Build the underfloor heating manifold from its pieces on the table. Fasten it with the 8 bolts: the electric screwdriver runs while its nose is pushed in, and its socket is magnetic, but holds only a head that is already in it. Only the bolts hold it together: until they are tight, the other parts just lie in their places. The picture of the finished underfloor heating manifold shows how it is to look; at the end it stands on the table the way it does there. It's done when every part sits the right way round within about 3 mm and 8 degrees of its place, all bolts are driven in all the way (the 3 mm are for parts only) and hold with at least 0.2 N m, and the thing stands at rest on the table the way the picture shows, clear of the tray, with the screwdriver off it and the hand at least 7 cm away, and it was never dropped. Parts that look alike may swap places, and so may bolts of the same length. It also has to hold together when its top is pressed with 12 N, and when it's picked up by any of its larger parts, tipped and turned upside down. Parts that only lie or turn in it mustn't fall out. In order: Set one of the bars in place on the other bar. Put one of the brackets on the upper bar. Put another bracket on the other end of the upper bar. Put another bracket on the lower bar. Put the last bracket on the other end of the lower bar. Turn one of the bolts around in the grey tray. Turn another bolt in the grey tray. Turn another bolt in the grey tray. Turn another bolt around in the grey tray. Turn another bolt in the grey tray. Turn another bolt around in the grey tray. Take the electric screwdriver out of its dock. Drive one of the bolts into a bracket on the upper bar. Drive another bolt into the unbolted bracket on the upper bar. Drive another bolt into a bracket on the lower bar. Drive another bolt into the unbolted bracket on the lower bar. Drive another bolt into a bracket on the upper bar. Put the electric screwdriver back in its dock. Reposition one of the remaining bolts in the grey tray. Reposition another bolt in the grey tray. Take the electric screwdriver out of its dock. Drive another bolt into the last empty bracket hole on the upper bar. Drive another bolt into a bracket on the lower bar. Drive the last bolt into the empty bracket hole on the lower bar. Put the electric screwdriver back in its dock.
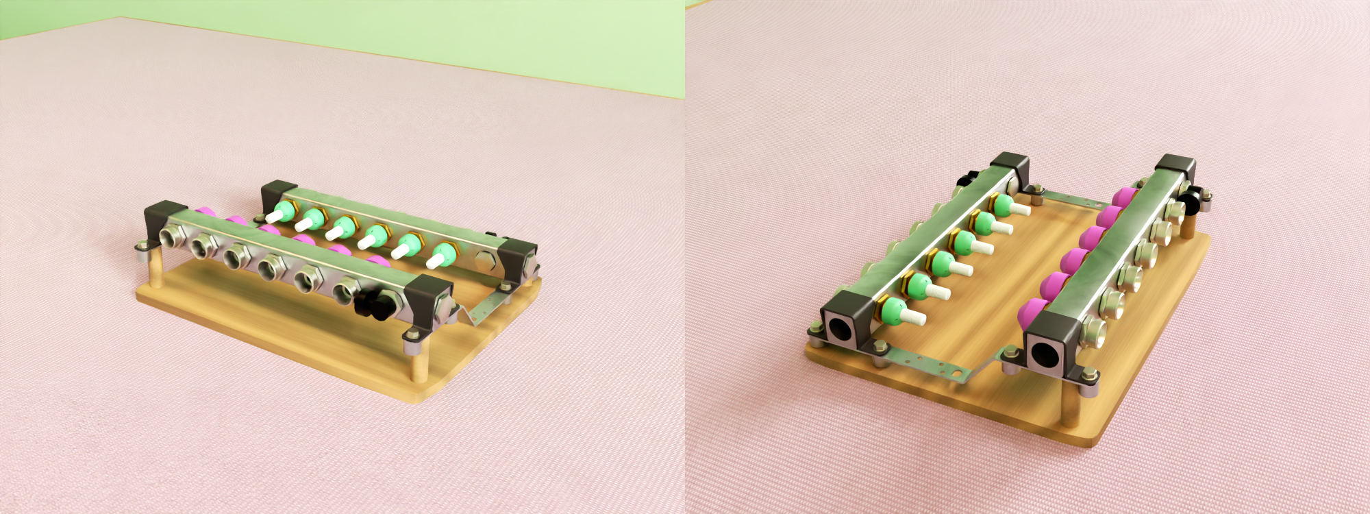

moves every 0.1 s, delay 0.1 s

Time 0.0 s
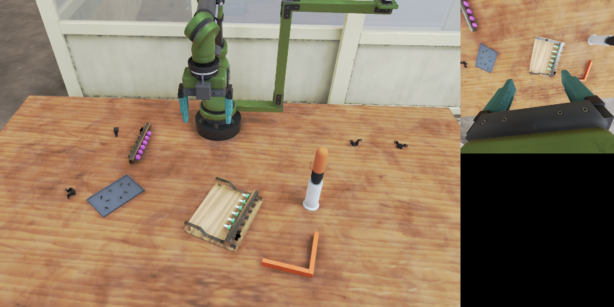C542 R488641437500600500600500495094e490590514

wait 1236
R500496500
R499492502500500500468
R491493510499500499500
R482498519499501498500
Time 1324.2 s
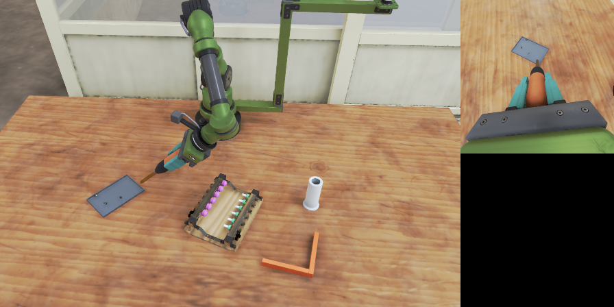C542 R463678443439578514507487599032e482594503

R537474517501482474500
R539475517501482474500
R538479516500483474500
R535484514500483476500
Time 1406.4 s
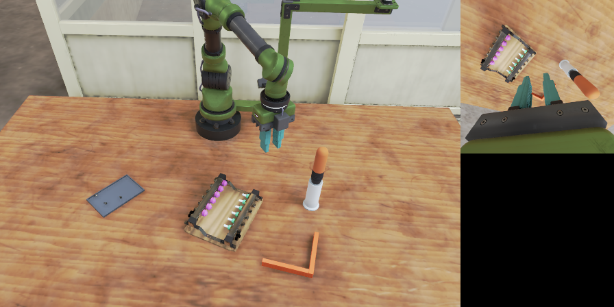C542 R523664437500600500595500532026e488592506

R456513502501535500500
R454512503500535501500
R453512503500534501500
R453514502500534500500
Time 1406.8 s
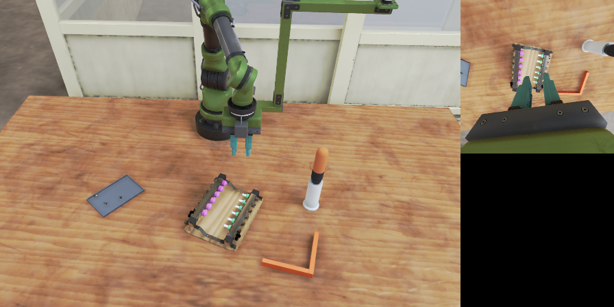C542 R504670437500600500598500480026e487591510

R452516500500534500500
R453517500500534500500
R454518502500535501500
R455517504500535501500
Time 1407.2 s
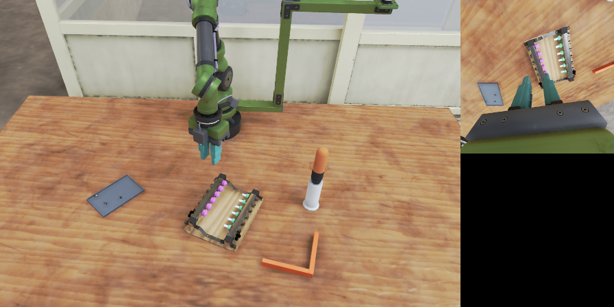C542 R484677438501600500576500435026e483591510

R455517504500534500500
R456518503500534500500
R456518503500534501500
R455519504500533501500
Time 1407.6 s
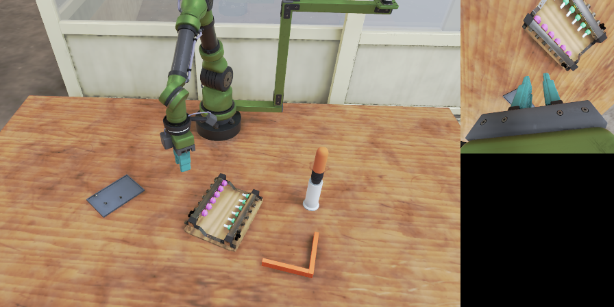C542 R464685439500600500533500406026e478593507

R454521505499533500500e481507490
R453521504499533500500
R454521502500533501500
R456522502500533501500
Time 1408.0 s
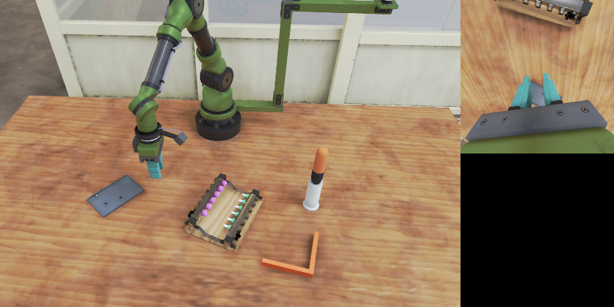C542 R444693441501600500484500401026e470597501

R456524502500533500500
R458526501500531500500
R462528500500528501500
R470526500499522501500
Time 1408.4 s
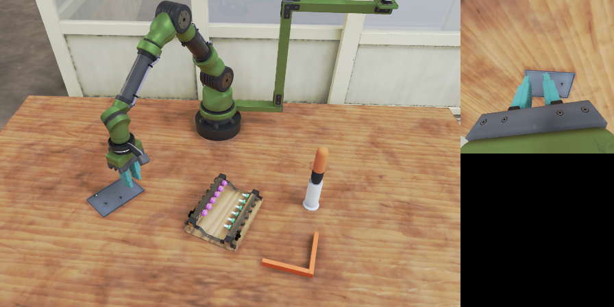C542 R426704442501600500441501419026e462604493

R479523500499516501500
R488518500500509501500
R496513500500503500500
R499507500
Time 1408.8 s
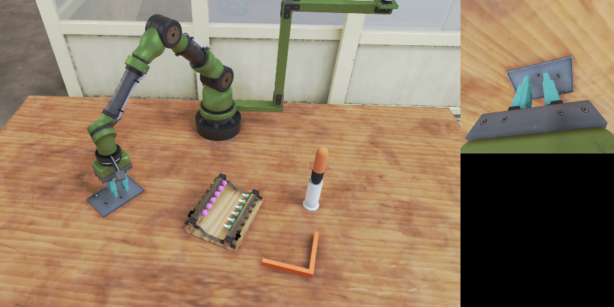C542 R418713442500600500425500433026e457609489

hold
hold
hold
hold
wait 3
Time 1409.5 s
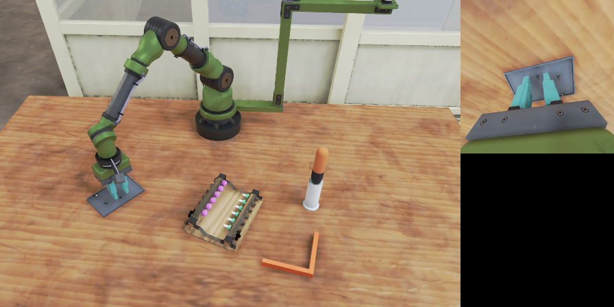C542 R418714442500600500426500433026e457609489

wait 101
R500501500500501500487
R499503500
R499505500
R499508501
R500509501500501500500
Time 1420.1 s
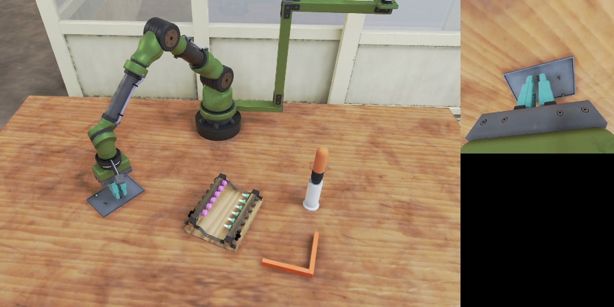C542 R418716442500600500425500434013e456610488

R500508501
R500505499
R500503499
R501502499
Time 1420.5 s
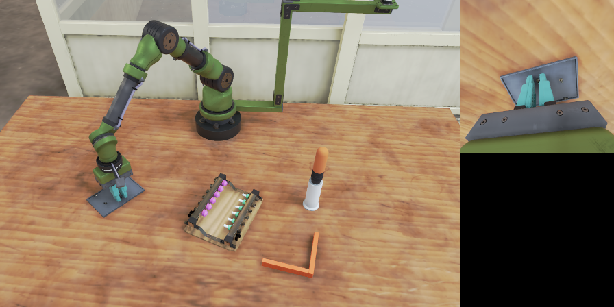C542 R418719442500600500424500435013e456611487

R501502500
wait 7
R500501500500500500487
hold
hold
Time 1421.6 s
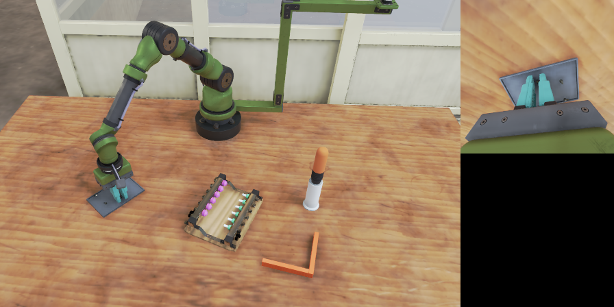C542 R418719442500600500424500435013e456611487

hold
hold
hold
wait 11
R500496500
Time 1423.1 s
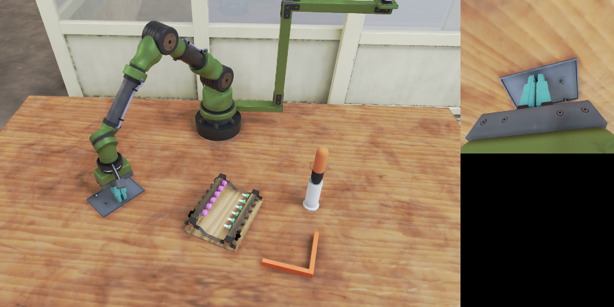C542 R418719442500600500424500435006e456611487

R500490500e500496506
R494485507500493500500
R486484518500485500500
R484494522500483500500
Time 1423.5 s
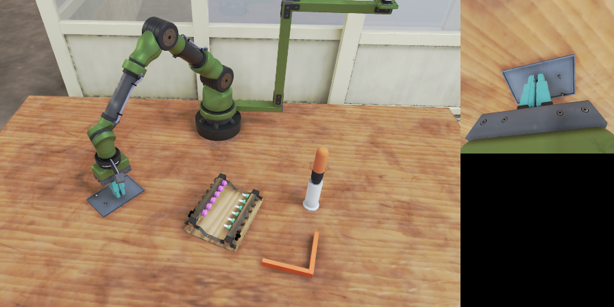C542 R414713447500600500434500425006e455608492

R487507519500485500500
R493514512500490500500
R497512506
R499507501500499500500
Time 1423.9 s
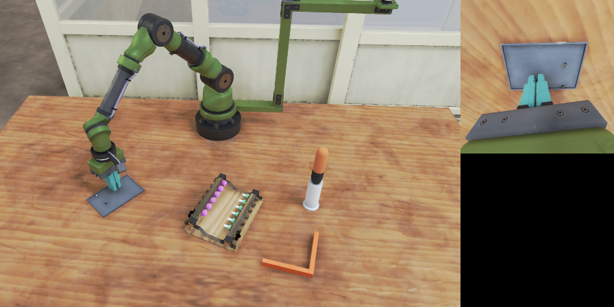C542 R412718451500600500444500417006e452609494

R500504499
hold
R501501500500500500514
R500501501500500500506
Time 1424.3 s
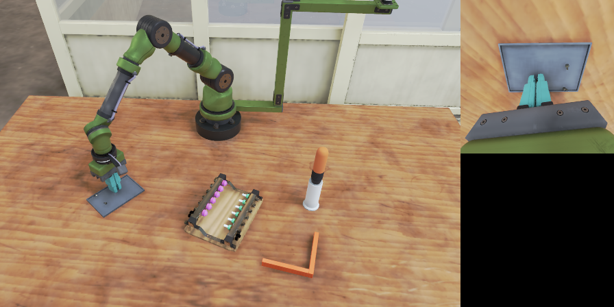C542 R412719451500600500444500417006e451610494

hold
hold
hold
hold
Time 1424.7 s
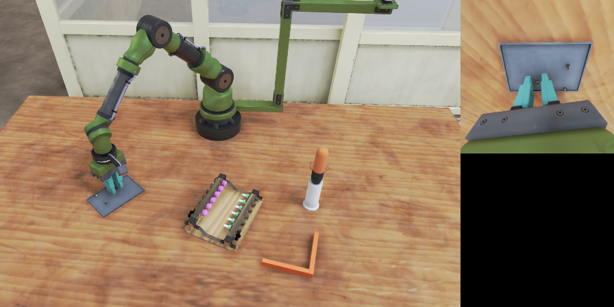C542 R412719451500600500444500417020e451610494

hold
hold
hold
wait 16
R500497500
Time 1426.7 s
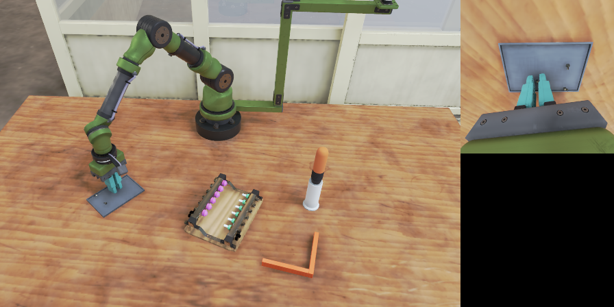C542 R412719451500600500444500417012e451610494

R499492500
R494486496500500500514
R485481488
R479483482
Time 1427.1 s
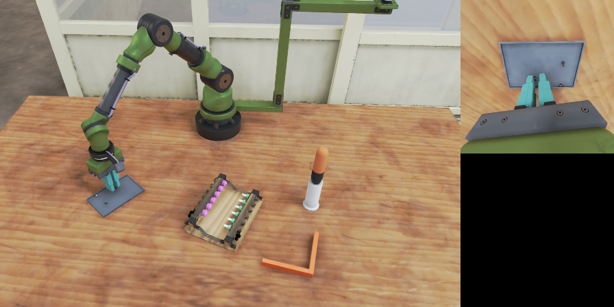C542 R409714449500600500444500417012e451609494

R477494480
R481504483500501500500
R489508491
R496507497
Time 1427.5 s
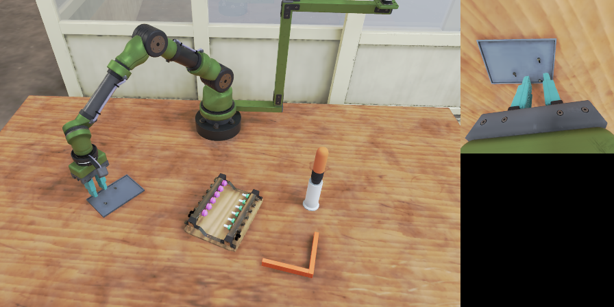C542 R401713442501600500443500418026e447616490

R498504499
hold
R500500500
hold
hold
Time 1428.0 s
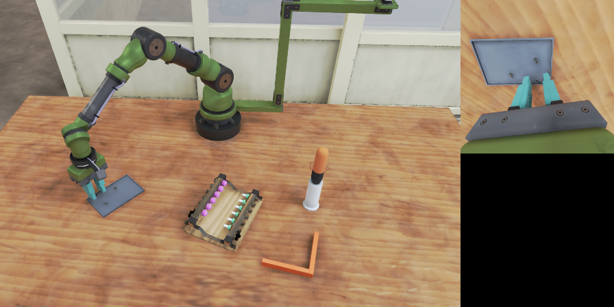C542 R401715442500600500443500418026e447616489

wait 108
R500501500500500500489
R501503501
R501505501500499500500
R500506500
R500506500500499500500
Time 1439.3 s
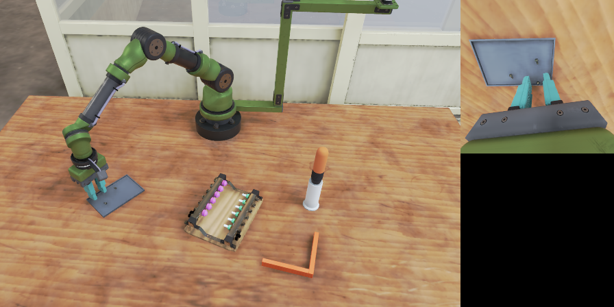C542 R401716442500600500444500417019e447617489

R500505500
R500503500
hold
hold
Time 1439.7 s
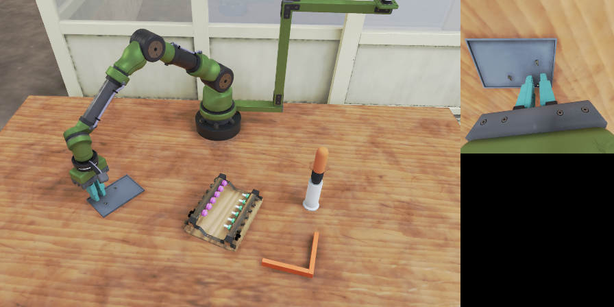C542 R401718442500600500444500417015e446617489

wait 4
R500501500
R500504500
R500505500
R500504500
R501502500
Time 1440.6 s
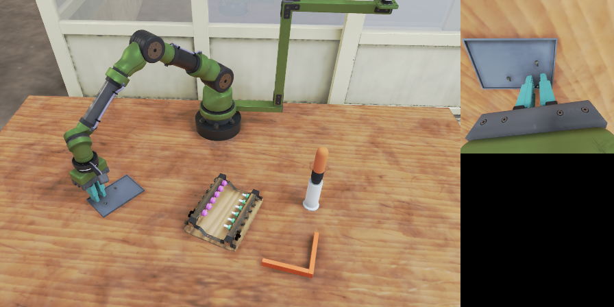C542 R401719442500600500444500417015e446618488

R501501500
hold
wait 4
R500501500500500500485
hold
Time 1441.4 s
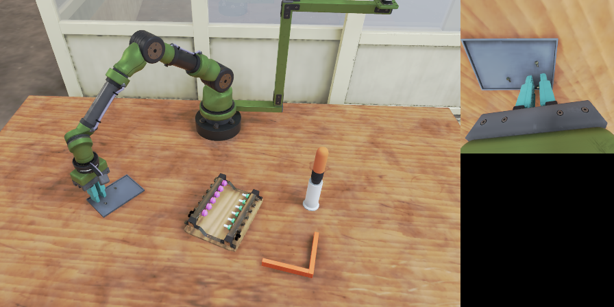C542 R401719442500600500444500417014e446618488

hold
R500501499
hold
hold
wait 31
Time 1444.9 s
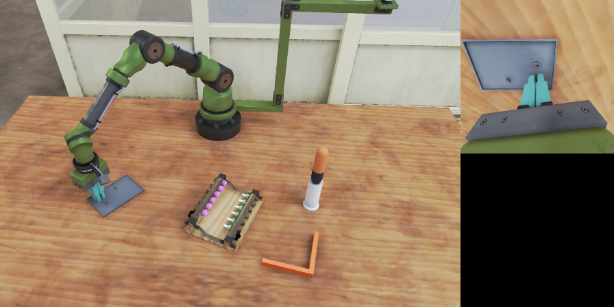C542 R401719442500600500444500417006e446618488

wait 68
R500499501
R501498501500501500500
R503498501500505500500
R505499502500510500500
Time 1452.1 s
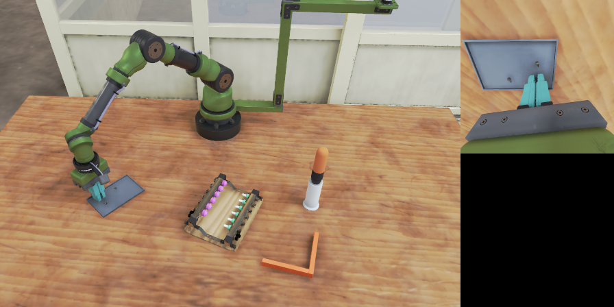C542 R402719442500600500440500420006e447617488

R506499501500515500500
R505500501500517500500
R505500501500518500500
R504499501500518500500e503498500
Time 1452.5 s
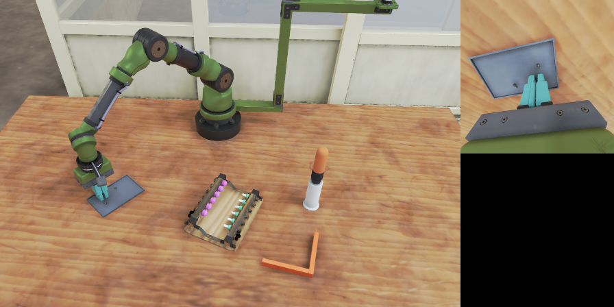C542 R404719443500600500424500435006e449616487

R503499500500519500500
R503500501500519500500
R504500501500518500500
R504500501500518500500
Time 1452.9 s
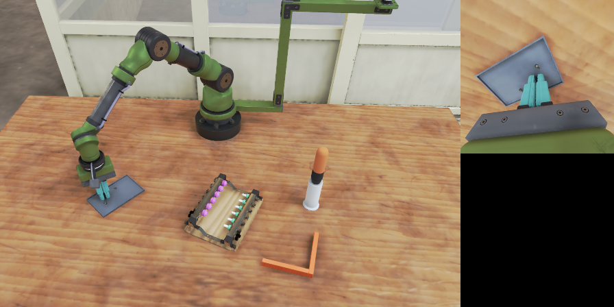C542 R406719443500600500408500461006e451615487

R503500501500516500500
R503501501500513500500
R501502501500508500500
R501503500500503500514
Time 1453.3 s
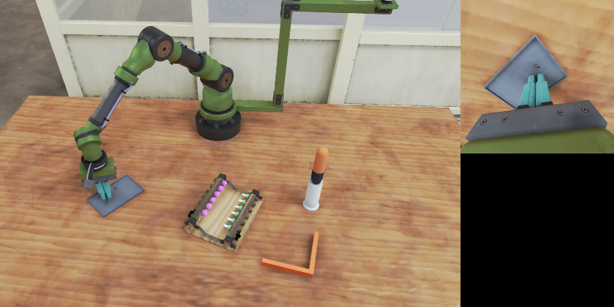C542 R407719443500600499403500477006e453615486

R500502500500501500508
hold
hold
hold
